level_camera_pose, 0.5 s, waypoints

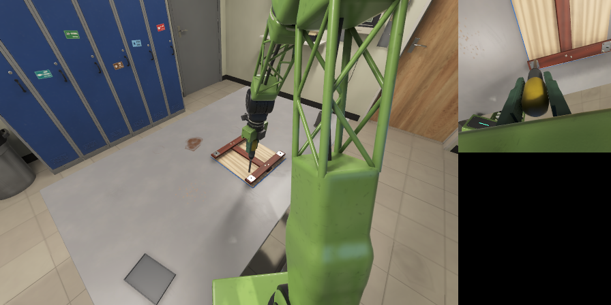R 101 547 624, -4 100 3, 71 0 70, 34. Base. Head -5 42. Camera 748, 0 67 74, 100 0 0
R525637406496600503571500570034 B500500500 E500500

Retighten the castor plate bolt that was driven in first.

R528638404497600503571500570022 E501500
